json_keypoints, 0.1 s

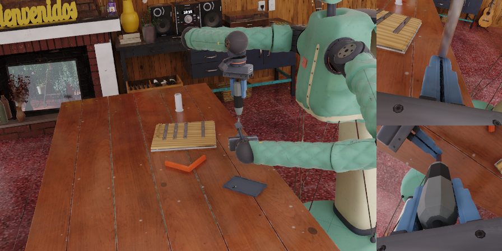R 539 181 1088, 0 1 -100, 71 -70 0, 34. L 543 194 907, -17 -97 -15, -98 17 0, 2. Camera 1000 1741 1659, -14 -91 -39, -98 19 -8
{"right": {"points": [538.2, 179.9, 1208.4, 519.5, 199.7, 1088.5, 557.7, 161.9, 1088.4]}, "left": {"points": [563.2, 310.5, 925.7, 531.9, 195.7, 907.2, 553.4, 191.9, 907.1]}}

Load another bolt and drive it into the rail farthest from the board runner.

{"right": {"points": [538.5, 180.4, 1203.9, 531.9, 187.8, 1083.9, 546.1, 173.8, 1084.0]}, "left": {"points": [563.3, 310.9, 926.2, 532.7, 195.8, 908.2, 552.5, 192.3, 908.2]}}
